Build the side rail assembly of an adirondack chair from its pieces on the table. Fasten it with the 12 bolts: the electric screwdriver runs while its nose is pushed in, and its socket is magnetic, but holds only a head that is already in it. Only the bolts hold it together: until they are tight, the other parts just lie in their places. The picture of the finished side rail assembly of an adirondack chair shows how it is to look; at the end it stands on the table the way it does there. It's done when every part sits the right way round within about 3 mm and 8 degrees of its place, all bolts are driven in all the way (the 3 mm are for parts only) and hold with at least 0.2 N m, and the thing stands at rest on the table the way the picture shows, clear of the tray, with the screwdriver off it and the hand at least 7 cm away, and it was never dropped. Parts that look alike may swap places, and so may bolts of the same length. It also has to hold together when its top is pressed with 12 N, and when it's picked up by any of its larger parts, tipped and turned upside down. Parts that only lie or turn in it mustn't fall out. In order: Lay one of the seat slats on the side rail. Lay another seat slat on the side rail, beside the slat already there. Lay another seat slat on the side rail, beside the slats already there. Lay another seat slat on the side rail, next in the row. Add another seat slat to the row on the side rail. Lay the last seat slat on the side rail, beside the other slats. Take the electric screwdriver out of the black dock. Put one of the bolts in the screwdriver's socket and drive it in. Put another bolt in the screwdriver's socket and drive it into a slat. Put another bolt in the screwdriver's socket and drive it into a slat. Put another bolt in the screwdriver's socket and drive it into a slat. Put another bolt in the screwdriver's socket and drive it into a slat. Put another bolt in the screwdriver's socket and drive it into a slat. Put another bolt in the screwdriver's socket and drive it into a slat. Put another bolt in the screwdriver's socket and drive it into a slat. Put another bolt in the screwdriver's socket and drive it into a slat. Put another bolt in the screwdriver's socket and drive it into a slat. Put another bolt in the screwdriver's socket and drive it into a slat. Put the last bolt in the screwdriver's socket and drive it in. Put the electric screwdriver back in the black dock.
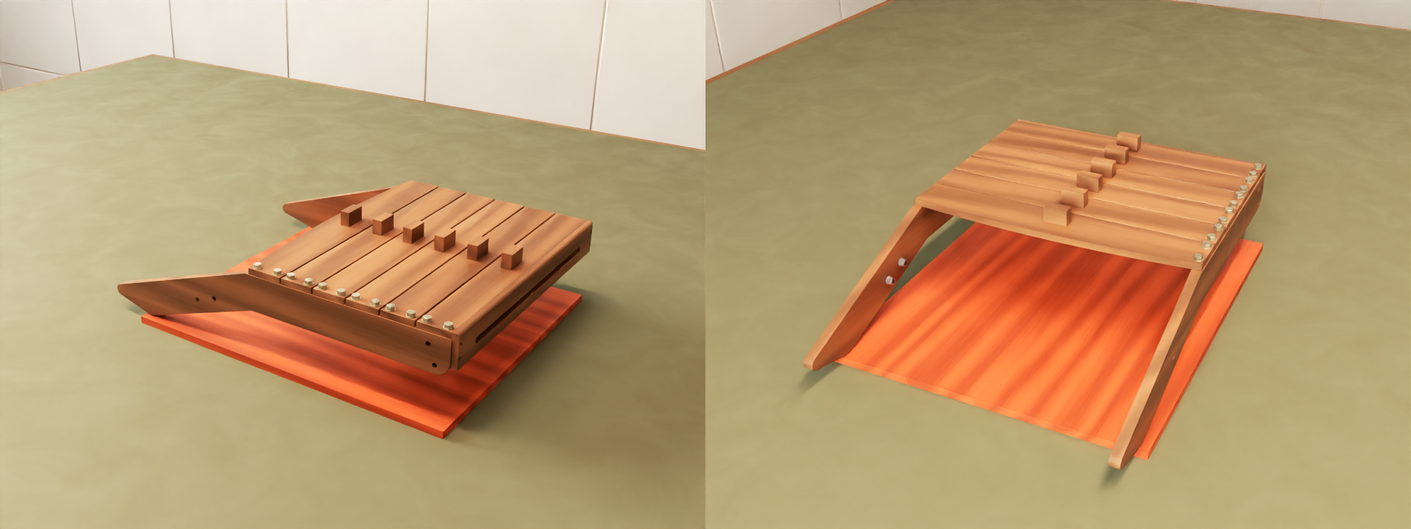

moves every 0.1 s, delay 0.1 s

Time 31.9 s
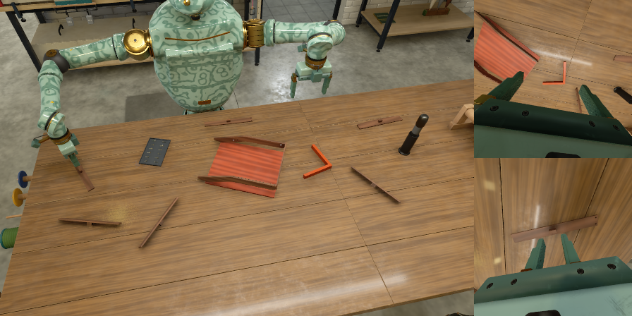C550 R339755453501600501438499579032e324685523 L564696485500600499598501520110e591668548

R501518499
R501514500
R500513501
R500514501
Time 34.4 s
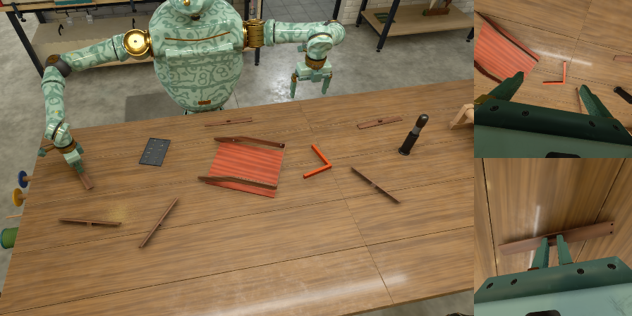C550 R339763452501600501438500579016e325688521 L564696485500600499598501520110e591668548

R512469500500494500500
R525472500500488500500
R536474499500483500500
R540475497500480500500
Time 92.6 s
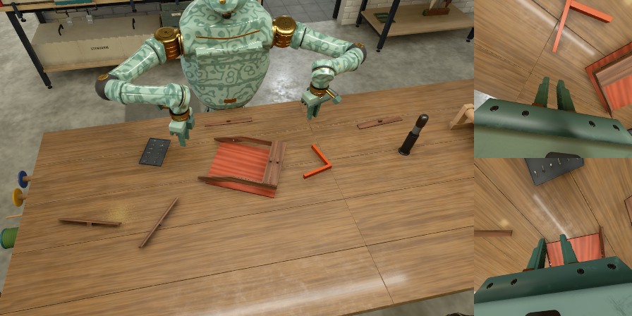C550 R446731460502600501523499597027e382687486 L570730496499600501413500451016e620692548

B500471500
B500485500
hold
hold
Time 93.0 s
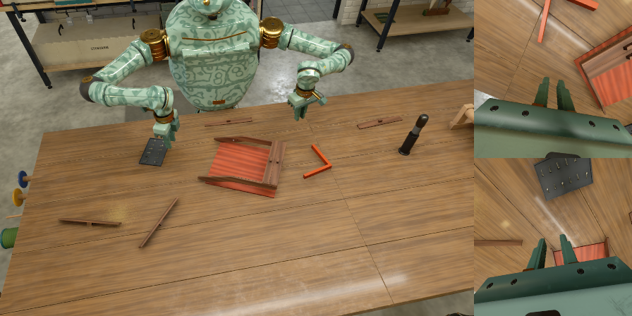C550 R436731458503600501523499597027e370687484 L560730494500600501413500451016e607692546

hold
hold
hold
hold
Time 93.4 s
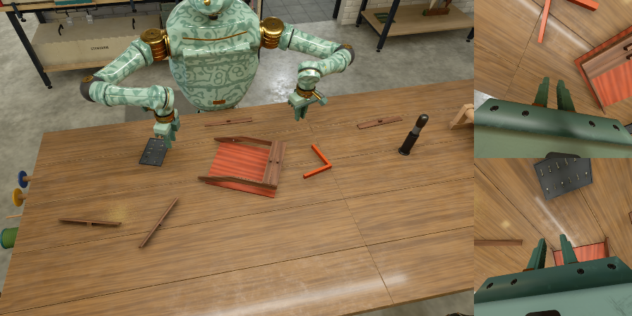C550 R436731458502600501523499597027e370687484 L560730494500600501413500451016e607692546

hold
hold
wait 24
R500500499500499500504
R500501494499495501500
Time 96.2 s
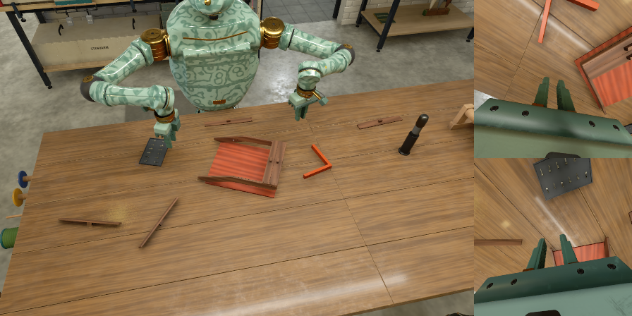C550 R437731458502600501523499597027e370687484 L560730494499600501413500451016e607692546

R499502486498490501511
R499504478496485502500
R499506469495479503514
R498506460495473504500
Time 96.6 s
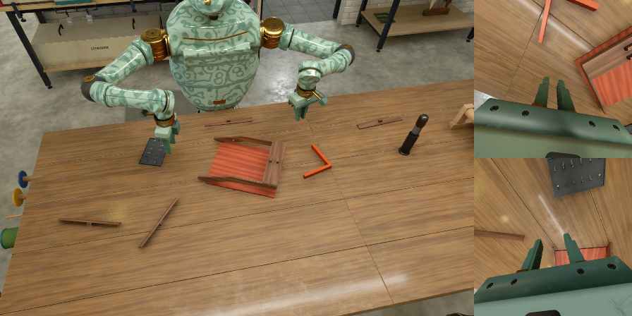C550 R436732452500600498509502600042e372686483 L560730494499600501413500451016e607692546

R496507454494469506516
R496508453493468507500
R497508453493467508515
R497507452494467509500
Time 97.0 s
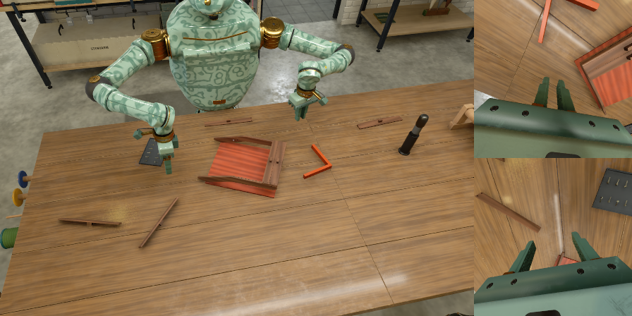C550 R435735432495599489464508593072e378683479 L560730494500600501413500451016e607692546

R497507452495468510513
R498508454495470510500
R498507460495473509508
R498506469496479508500
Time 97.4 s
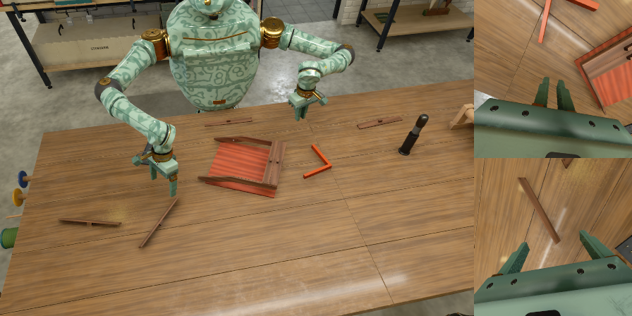C550 R433739411488597479424505564100e388682474 L560730494500600501413500451016e607692546

R499504477497485506500
R500502485498490504500
R499501492499494502500
R499500497499498501500
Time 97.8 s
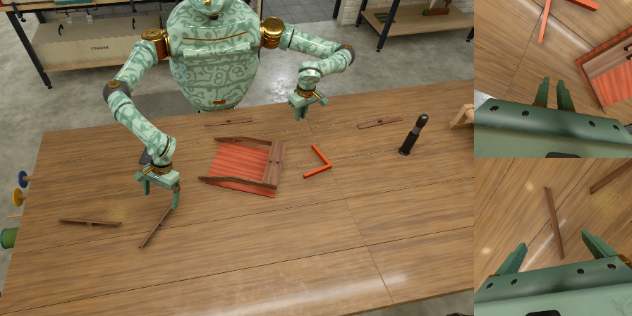C550 R432741400485595472410499543108e395683472 L560730494500600501413500451016e607692546

hold
hold
hold
hold
hold
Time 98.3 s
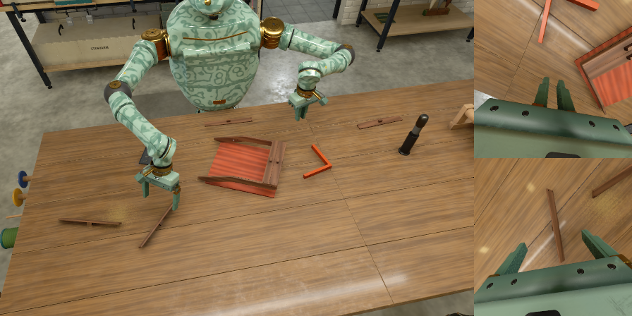C550 R432741399485595471409498542108e395683472 L560730494499600501413500451016e607692546

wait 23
R500501501501500500488
R501506502504500498500
R502513504507501496462
R502521506512501494500
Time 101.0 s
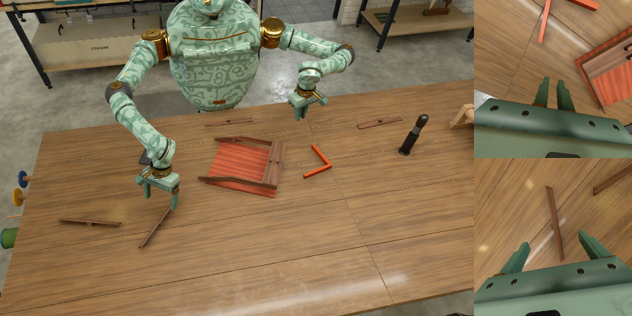C550 R432743399487596475409498542081e396684472 L560730494499600501413500451016e607692546

R503526508515501493475
R503526508514502493500
R502524507512502494497
R501520506508501496500
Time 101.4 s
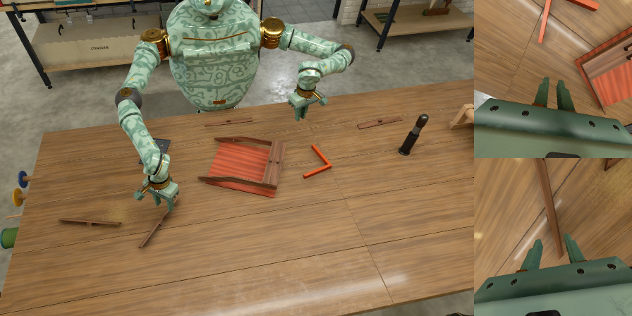C550 R433755403496600496410498544040e403689471 L560730494500600501413500451016e607692546

R501516504504501498500
R501513502
R501513501
R500513500
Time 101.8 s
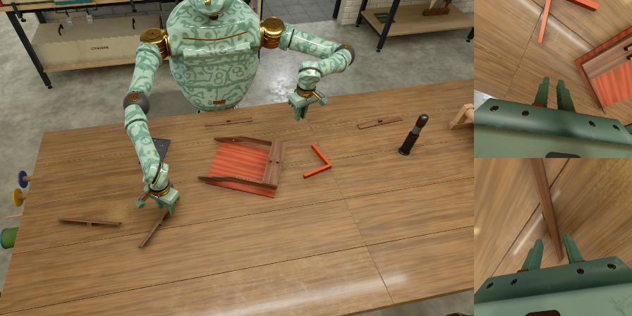C550 R434762404499600502411498545040e409693470 L560730494499600501413500451016e607692546

R500511500
R501506500
R500501500
hold
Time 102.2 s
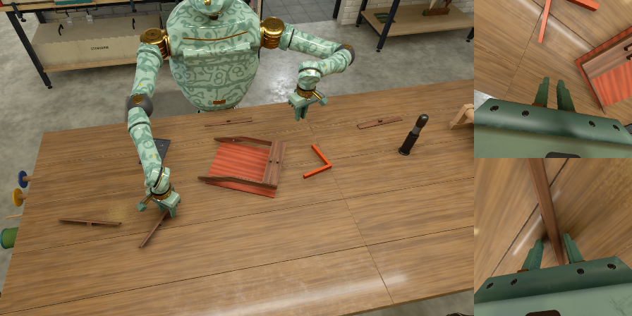C550 R434766404499600502411498545040e412696471 L560730494499600501413500451016e607692546

R499499500500500500460
hold
hold
hold
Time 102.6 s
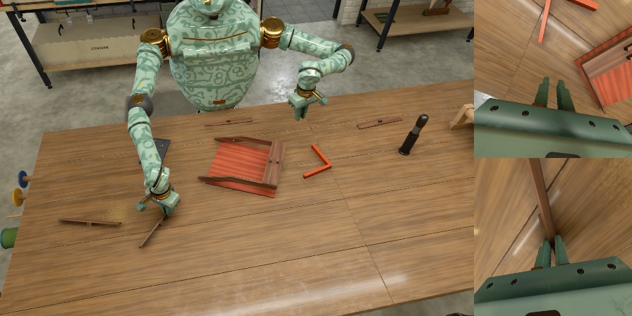C550 R434766404499600502411498545004e412696471 L560730494499600501413500451016e607692546

hold
hold
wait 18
R500497501
R500488501
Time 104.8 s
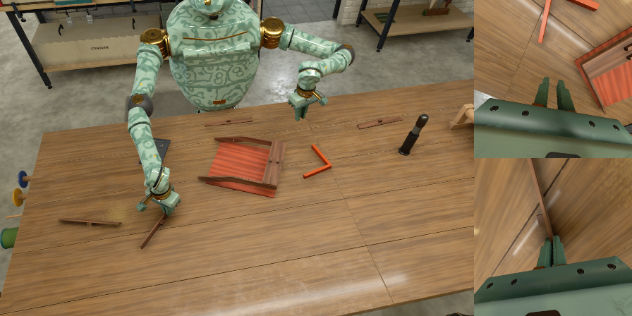C550 R434766404499600502411498545004e412696471 L560730494499600501413500451016e607692546

R500477501
R500470501500499498500
R502466502501497496500
R508463507502494491500
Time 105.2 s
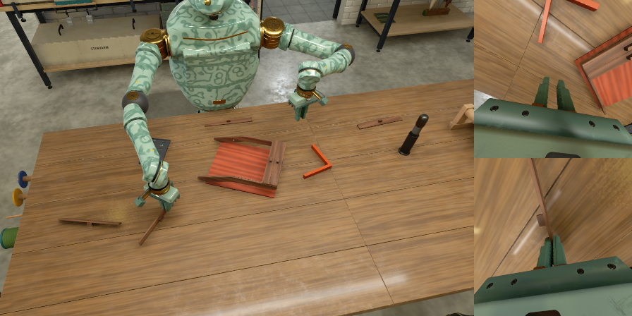C550 R434758404500600502410499544004e408691470 L560730494499600501413500451016e607692546

R514463514502491486500
R522471526502489483500
R530481535502489482500
R532488540501490483500
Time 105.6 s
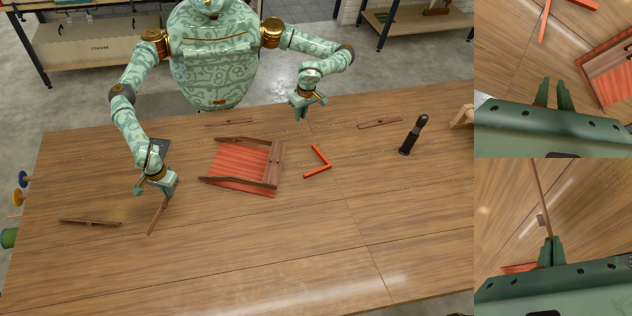C550 R441743410518598505407516533004e396686472 L560730494499600501413500451016e607692546

R533491541501490483500 L499499500
R533491541500491483500 L495498498500497501500
R533491541500491483500 L489496495500493503505
R533491541499491483500 L481493492499489505500
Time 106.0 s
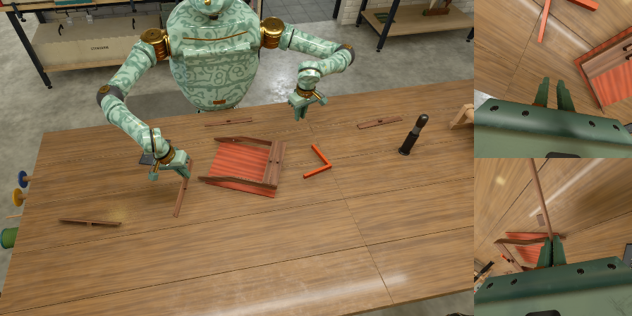C550 R455738427541591509410538519004e384692477 L559730493499600501414499449016e607692545

R533491541498491483500 L474490489499485506500
R532490542498492483500 L466487484500480508500
R532490541498493483500 L461485480501476510500
R532491540497493483500 L459485479501475512500
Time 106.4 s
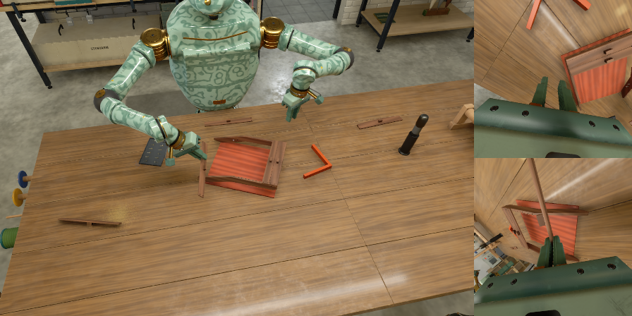C550 R470734445560579513420560506004e378700481 L548726488489599499429492430021e604691537

R533491540497493483500 L458485479502474512505
R532491539496493483500 L457485480503474512500
R529491536496494484500 L456485480504475512503
R522492528497496488500 L457485479505476513500
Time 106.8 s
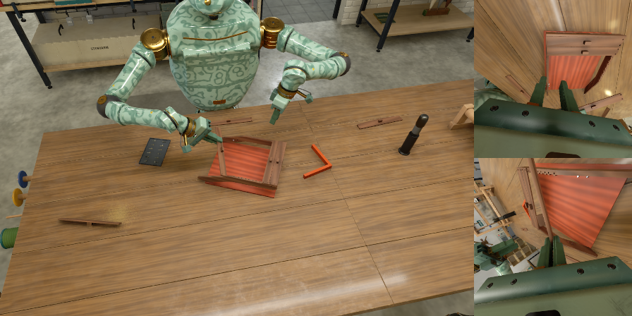C550 R484730462576563516437577494004e378709485 L529719478473596496463486408026e597689525

R515495520498498492500 L458485478506476513503
R510496513499499494500 L458486479507477513500e479502478
R506497508499499496500 L459490481507479512500
R503499504500499498500 L464499484506483510500
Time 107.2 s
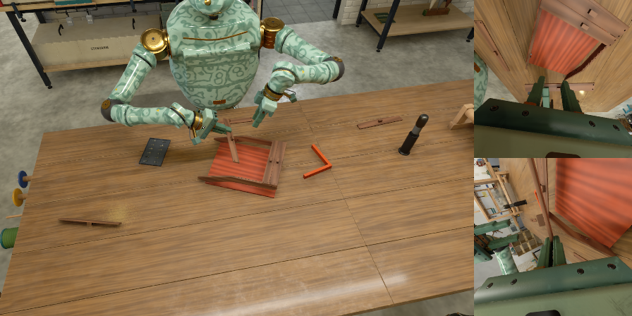C550 R492728471583553517449585489004e379714487 L510713467458590493501493400032e588688514

L472507487504488507500
L481513492502494504500
L489515496
L495509499
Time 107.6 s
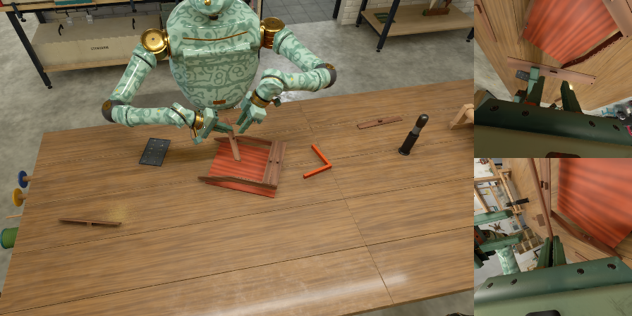C550 R493728472584551518450586489004e379715487 L497715461450586491520501402032e581691509

hold
hold
hold
hold
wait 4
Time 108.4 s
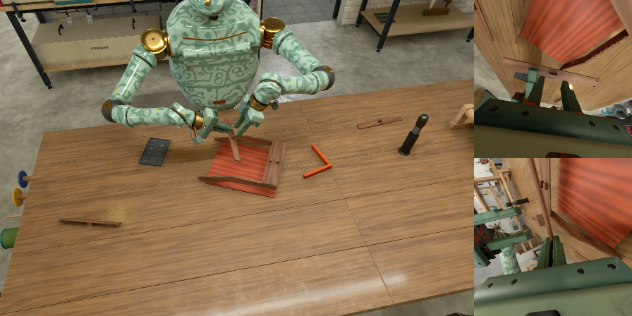C550 R493728472584551518450586489004e379715487 L496717461450586491520501402032e580693508

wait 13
L498504500
L495511500
L494513500501501500500
L495512500
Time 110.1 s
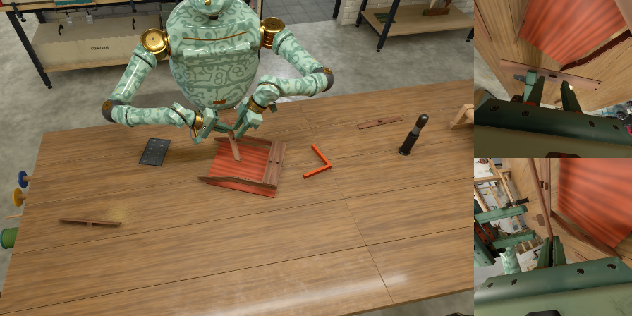C550 R493728472584551518450586489004e379715487 L495720461450586491519501402032e579694508

L495509500
L495508500
L496506500
hold
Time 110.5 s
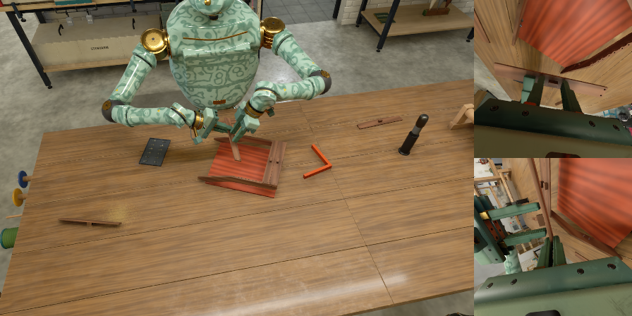C550 R493728472584551518450586489004e379715487 L493725460450586492519502402032e577697508

hold
L500499501500500500467
hold
hold
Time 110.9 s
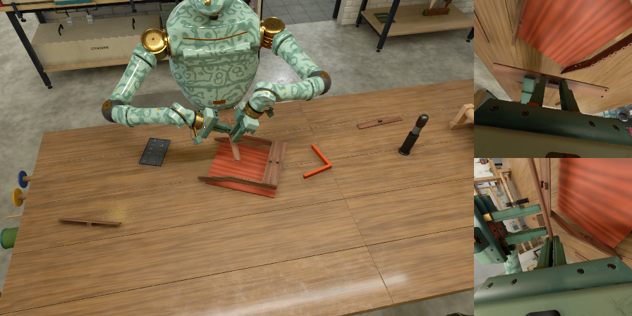C550 R493728472584551518450586489004e379715487 L492725460450586492519502402017e577697508

hold
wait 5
R500499500500500500514
R500499500500500500513
hold
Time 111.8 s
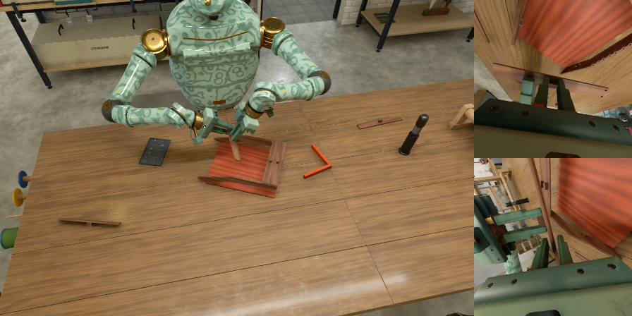C550 R493728472584551518450586489018e379715487 L492725461450586492519502402017e577697508

hold
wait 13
R497498500 L504501501
R489493499 L512505502499501499500
R480488497 L521508501499504495500
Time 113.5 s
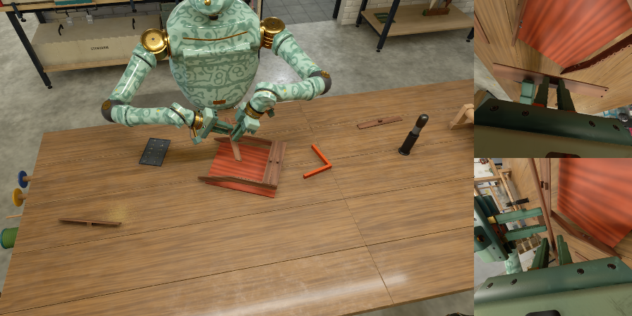C550 R492727472584551518450586489017e379715487 L494725461450586492518502402017e578698508

R470484495499500502500 L530507496498510487500
R463488493498500507500 L537505490497515479500
R459498490497500516500 L542505488498519475500
R458507489495500524500 L543507488499520475500
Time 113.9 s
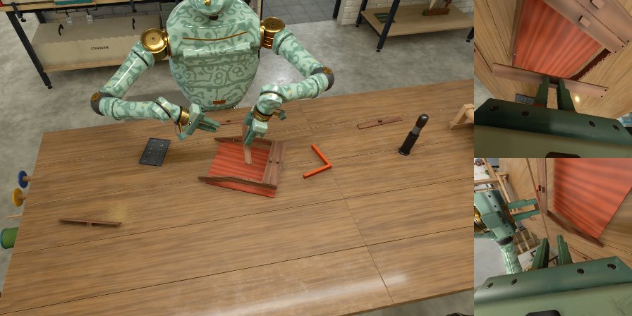C550 R477722469580558517443581487017e370709490 L508729458470595496500496400017e579694508

R458511488494500528500 L538511489500517478500
R457511488495499530500 L528514491501513483500
R457510488495500530500 L514517495501507490500
R457509488494500530500 L504516498
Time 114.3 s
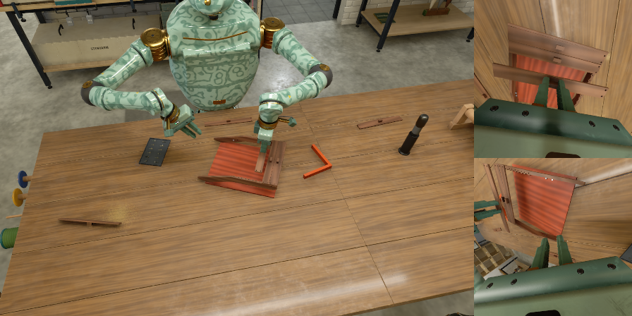C550 R458727464549586511416551481017e366695488 L522735454497600501477500403017e576689505

R459508488494500529500 L501508500
R463506489495500526500
R469505491496500521500
R477503494496500516500
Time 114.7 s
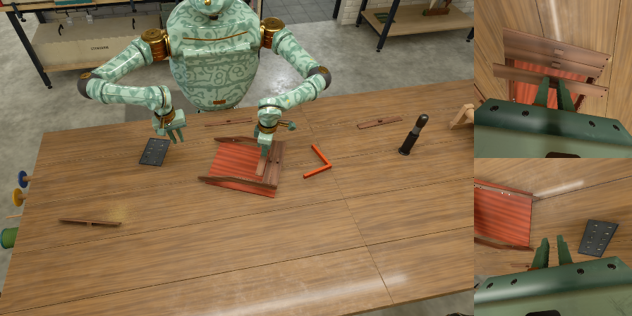C550 R441730459513599504403513479017e367685486 L523739454499600501476500403017e575691505

R485501496497500511500
R492500498499500507500
hold
hold
